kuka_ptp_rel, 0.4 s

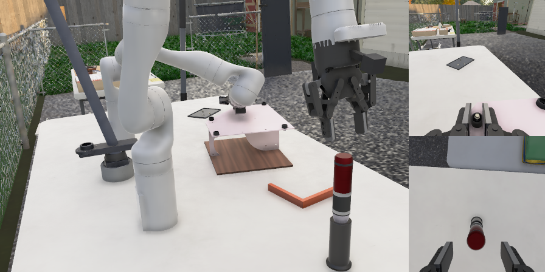R joints -57 12 -20 100 16 61 -56, 351 -638 285, 2 -22 -97, -100 -6 0, 60. L joints 81 69 47 71 14 90 -121, 441 87 161, 24 90 -36, 96 -26 -1, 14. Camera -79 -1207 510, 28 91 -32, 95 -31 -6

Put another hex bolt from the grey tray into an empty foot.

L: PTP_REL {A1 0.29, A2 -0.05, A3 0.05, A4 -5.15, A5 -0.04, A6 5.27, A7 1.15}
